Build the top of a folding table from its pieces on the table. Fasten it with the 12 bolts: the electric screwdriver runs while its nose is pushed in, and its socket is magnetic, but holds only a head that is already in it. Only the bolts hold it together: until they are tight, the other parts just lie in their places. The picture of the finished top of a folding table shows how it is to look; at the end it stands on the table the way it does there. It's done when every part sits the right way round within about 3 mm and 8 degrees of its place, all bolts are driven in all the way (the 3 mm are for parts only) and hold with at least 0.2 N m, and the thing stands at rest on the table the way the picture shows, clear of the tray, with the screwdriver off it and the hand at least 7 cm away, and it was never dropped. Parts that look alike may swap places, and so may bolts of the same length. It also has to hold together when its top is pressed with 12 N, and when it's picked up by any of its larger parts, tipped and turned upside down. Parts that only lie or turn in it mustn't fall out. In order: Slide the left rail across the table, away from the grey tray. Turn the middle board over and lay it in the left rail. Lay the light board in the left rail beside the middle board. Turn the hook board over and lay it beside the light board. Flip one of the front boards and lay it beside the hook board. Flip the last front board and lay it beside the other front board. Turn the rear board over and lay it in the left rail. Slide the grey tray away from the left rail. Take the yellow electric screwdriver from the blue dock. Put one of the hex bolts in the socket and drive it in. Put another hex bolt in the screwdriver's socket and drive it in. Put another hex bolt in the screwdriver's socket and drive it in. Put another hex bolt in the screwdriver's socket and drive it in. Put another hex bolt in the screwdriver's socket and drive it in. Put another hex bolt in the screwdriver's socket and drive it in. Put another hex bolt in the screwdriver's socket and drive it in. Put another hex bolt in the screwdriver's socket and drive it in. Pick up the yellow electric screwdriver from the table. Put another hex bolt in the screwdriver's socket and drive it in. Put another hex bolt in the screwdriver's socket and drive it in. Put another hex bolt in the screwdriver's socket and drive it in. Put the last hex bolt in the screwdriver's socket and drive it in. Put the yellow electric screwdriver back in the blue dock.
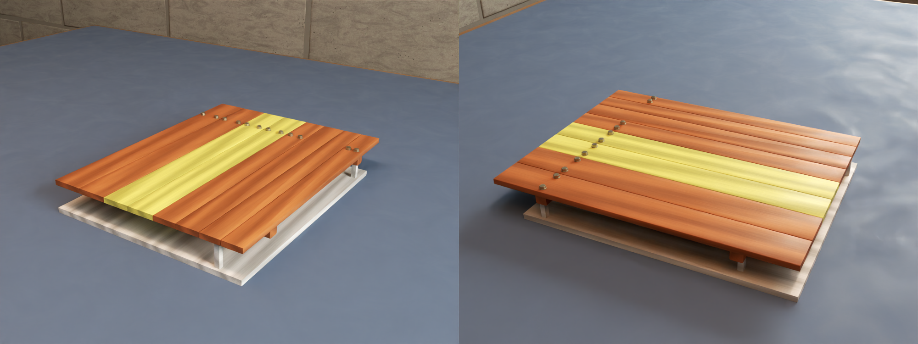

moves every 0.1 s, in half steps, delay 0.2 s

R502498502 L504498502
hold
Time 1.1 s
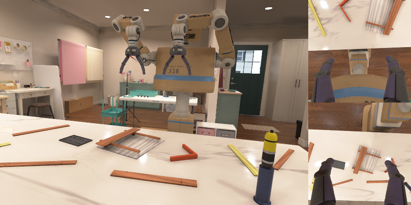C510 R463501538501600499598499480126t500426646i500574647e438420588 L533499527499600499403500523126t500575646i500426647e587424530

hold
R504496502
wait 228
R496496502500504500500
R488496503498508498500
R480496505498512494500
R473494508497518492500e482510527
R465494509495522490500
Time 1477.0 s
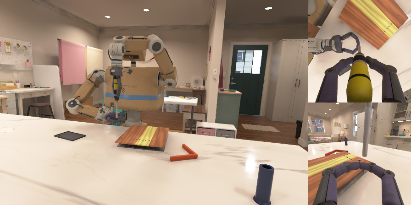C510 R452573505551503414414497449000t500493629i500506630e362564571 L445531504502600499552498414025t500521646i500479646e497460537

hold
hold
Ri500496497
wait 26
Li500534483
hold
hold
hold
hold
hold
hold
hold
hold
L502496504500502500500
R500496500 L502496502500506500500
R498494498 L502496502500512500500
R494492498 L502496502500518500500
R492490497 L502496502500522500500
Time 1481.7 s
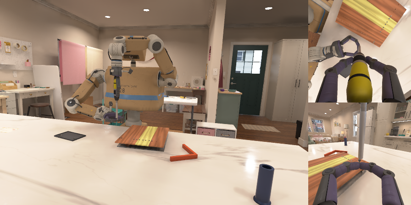C510 R450572504551503414414497449000t500493629i500506630e360563571 L445531504502600499538498407025t500521646i500479646e497459538

R500496500 L502496502
Ri500495497
hold
hold
hold
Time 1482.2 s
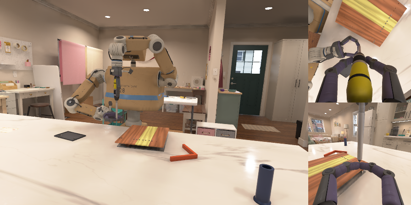C510 R450571504551503414414497449000t500493629i500505630e359562571 L445531504501600499537499407025t500521646i500479646e498459537

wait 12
Rt500502500
hold
hold
hold
Ri500495496 L502498502
L502500502
hold
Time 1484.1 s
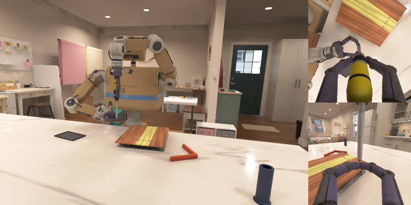C510 R450571504551503414414497449000t500493630i500506630e359563571 L445531504501600499537499407025t500521646i500479646e498459537

hold
L504498504500494500500
L504498502500488500500
L502496502500486500500
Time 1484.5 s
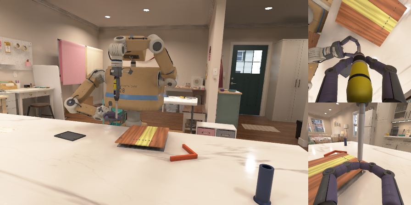C510 R450571504551503414414497449000t500493630i500506630e359563571 L445532504501600499537499407025t500521646i500479646e498459537

L502496502500486500500
L502498504500488500500
L502498504500488500500t500478491
L502498502500490500500
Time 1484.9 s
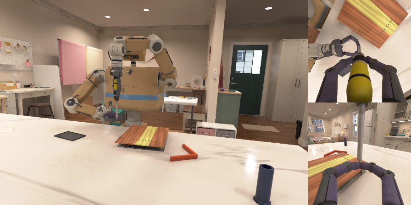C510 R450571504551503414414497449000t500493630i500506630e359563571 L445532504501600499547499412025t500521646i500479646e498460537

L502496502500490500500
L502496502500492500500
L502496504500492500500
L502498504500492500500
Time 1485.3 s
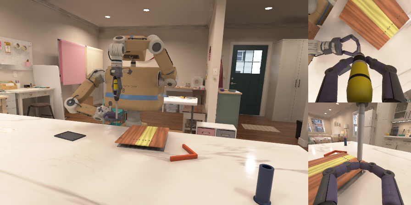C510 R450571504551503414414497449000t500493630i500506630e359563571 L445532503501600500554499416025t500521646i500479646e497460536

L502498502498494500500
L504496502498494500500
L504496502500494500500
L502496502500494500500
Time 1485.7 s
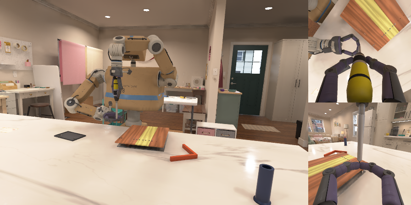C510 R450571504551503414414497449000t500493630i500506630e359563571 L445532503502600499558498418025t500521646i500479646e497460536

L502498502500492500500
L502496502500492500500
L502496502500494500500
L502498504500494500500
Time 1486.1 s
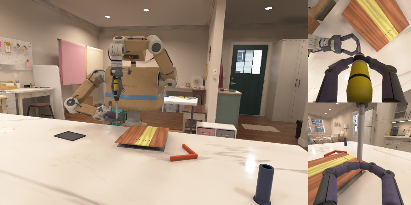C510 R450571504551503414414497449000t500493630i500506630e359563571 L445532503502600499562498422025t500521646i500479646e497461536

L502498504500492500500
L504496502500492500500
L504498502500492500500
L502498504500490500500
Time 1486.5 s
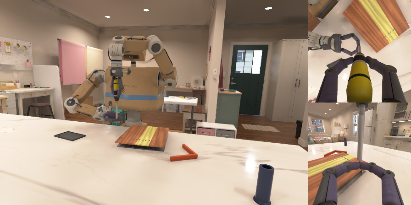C510 R450571504551503414414497449000t500493630i500506630e359563571 L445532503502600499565498424025t500521646i500479646e497461536

L502496504500490500500
L502496504500488500500
L502498502500486500500
L502498502500482500500
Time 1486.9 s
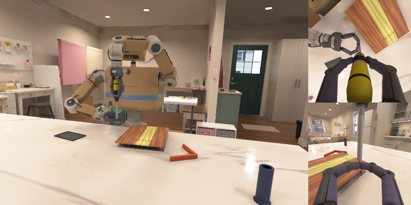C510 R450571504551503414414497449000t500493630i500506630e359563571 L445532503502600499571498430025t500521646i500479646e496461536

L504498502500482502500
hold
L504496504500500500500
L502496504
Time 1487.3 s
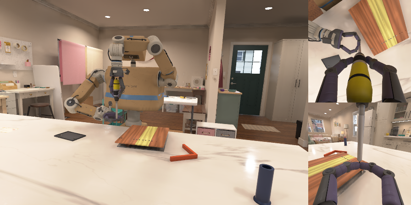C510 R450571504551503414414497449000t500493630i500506630e359563571 L445532502501600500579499439025t500521646i500479646e497462535

hold
hold
hold
Le485528481
hold
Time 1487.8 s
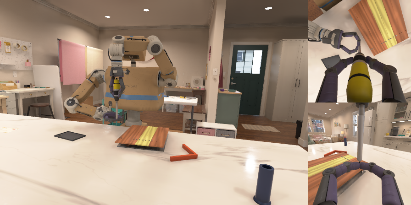C510 R450571504551503414414497449000t500493630i500506630e359563571 L445532502502600500579498438025t500521646i500479646e497462535

hold
hold
L502498504
hold
